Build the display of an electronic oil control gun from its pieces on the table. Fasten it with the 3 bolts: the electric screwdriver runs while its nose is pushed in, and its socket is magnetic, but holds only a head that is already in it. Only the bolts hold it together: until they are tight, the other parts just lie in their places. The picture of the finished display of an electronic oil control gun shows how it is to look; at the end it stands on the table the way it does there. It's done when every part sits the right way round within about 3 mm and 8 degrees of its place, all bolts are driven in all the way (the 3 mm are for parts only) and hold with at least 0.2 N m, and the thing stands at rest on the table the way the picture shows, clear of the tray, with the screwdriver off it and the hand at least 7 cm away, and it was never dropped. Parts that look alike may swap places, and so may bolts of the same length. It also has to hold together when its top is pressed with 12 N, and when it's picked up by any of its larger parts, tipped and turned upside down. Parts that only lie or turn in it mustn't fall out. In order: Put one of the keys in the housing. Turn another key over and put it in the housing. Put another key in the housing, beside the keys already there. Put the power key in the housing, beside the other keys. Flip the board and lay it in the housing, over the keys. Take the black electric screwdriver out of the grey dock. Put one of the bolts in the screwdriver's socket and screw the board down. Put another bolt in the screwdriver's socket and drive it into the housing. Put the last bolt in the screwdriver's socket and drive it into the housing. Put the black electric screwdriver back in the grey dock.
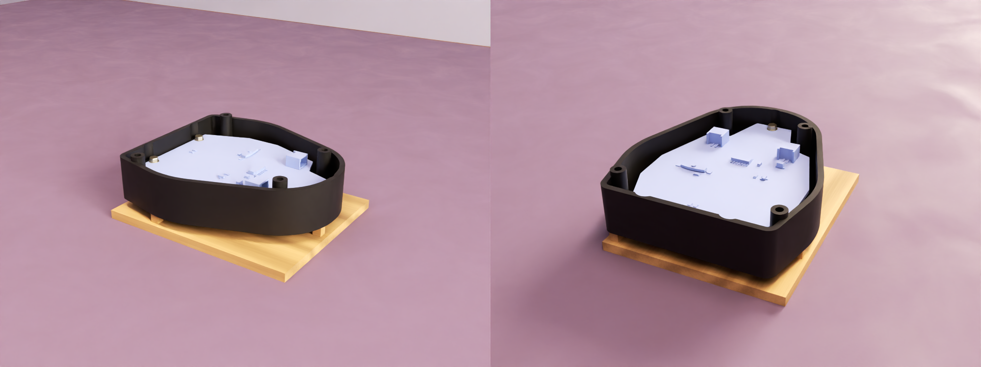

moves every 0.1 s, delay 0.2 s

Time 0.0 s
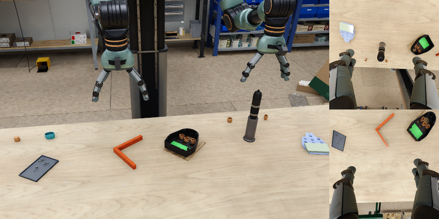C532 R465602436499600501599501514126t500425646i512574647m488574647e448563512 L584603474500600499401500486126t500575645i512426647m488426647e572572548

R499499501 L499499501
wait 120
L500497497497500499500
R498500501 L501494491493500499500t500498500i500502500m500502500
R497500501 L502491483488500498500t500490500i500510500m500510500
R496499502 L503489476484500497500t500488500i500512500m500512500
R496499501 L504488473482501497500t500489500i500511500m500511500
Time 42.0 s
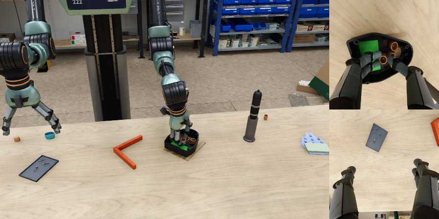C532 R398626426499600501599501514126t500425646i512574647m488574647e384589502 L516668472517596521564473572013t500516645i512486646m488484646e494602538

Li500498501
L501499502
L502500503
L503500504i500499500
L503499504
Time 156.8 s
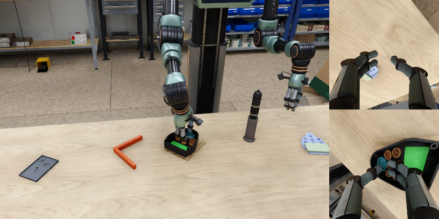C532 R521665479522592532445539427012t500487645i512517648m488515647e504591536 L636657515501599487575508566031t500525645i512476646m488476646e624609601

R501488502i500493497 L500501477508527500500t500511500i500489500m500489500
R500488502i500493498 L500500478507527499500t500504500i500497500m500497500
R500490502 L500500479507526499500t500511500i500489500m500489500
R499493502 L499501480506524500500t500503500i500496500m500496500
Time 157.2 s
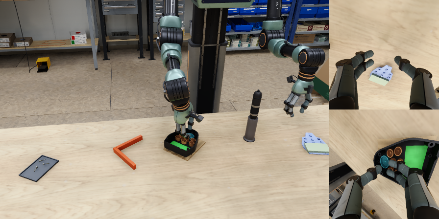C532 R521662479522592532444539427011t500487645i512517648m488513647e504592538 L636657505499600499595502532048t500533645i512468646m488468646e625607585

R500494502 L499500484505519500500t500510500i500489500m500489500
R500495502 L500499490503512499500t500516500i500484500m500484500
L500499496501506500500t500519500i500482500m500482500
L500499499500502500500
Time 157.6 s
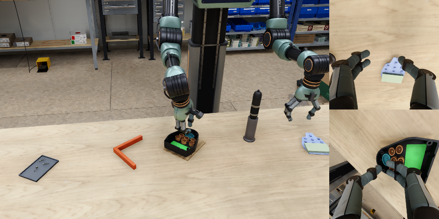C532 R521658479522592532444539427009t500487645i512513647m488512646e503593539 L636658497500600508600500498065t500542646i512459647m488459647e625601571

hold
Lt500502500
hold
Li500499500m500499500
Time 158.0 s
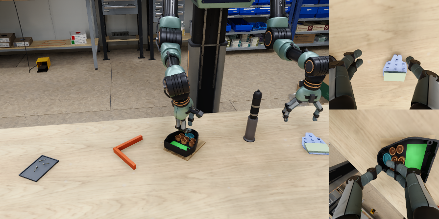C532 R521658480522592532445539427009t500487645i512512647m488512646e503593539 L636658495501600510600499493100t500560646i512442647m488442647e625600569

B507501499
B519503498
B533506497
R502501496 B544508497
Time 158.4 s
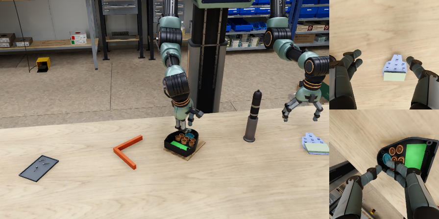C532 R521658479522592532444539427009t500487645i512512647m488512646e503593538 L636658495502600509600499493102t500560646i512441647m488441647e625600568

B550509496
B550508496
B545507496
B535506496
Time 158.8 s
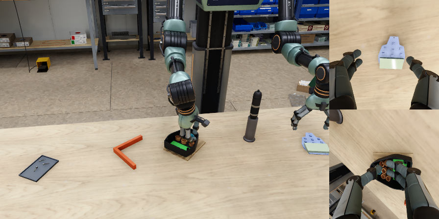C532 R526658463523592532444539427009t500487645i512512647m488512646e508593522 L641658477502600510600499492102t500560646i512441647m488441647e630600551

B521504498
hold
hold
hold
